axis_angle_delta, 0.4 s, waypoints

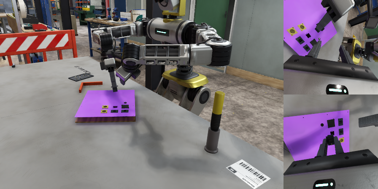R 426 54 132, -2 29 -96, 42 87 26, 22. L 396 138 189, -32 -70 -64, -84 -10 53, 60. Base. Camera 836 921 485, -50 -77 -39, -84 55 0

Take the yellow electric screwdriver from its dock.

right position: 1.2 2.6 -4.6; rotation: -0.73 -0.56 -0.40 18.2; gripper: 1.3
left position: -4.6 10.9 2.2; rotation: 0.76 0.28 0.59 22.8
base: 0.0 0.0 0.0
